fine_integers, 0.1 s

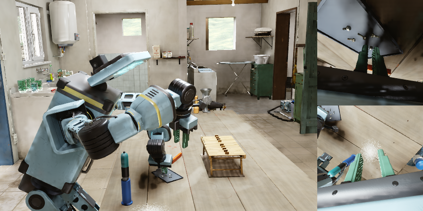R 476 -337 1064, -1 33 -94, 65 -71 -26, 32. L 412 58 779, 16 55 -82, -96 28 0, 10. Base. Camera 412 -1387 1416, -1 98 -20, 100 1 -3
47613,-33724,106414,-26392,-9800,-1552,3180,41161,5780,77881,-15653,20888,4961,1016,0,0,0

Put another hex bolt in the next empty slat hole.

47612,-33696,106423,-26391,-9800,-1545,3180,41145,5776,77898,-15629,20806,4933,16,-3,17,0
